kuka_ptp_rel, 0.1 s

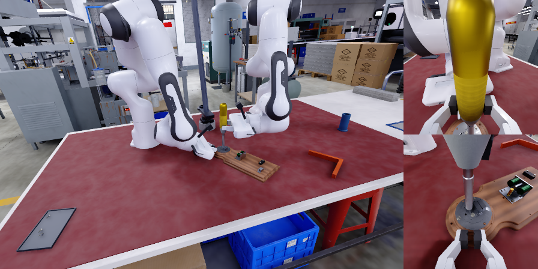R joints 0 27 28 155 119 51 -5, 307 -66 37, 0 88 -47, 100 0 0, 8. L joints 38 22 -8 150 106 91 9, 306 -9 142, -26 -97 1, -97 26 1, 33. Camera 1099 -320 519, -87 22 -44, 28 96 -6

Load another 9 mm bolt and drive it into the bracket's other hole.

R: GRIP(9.0)
L: GRIP(0.0)
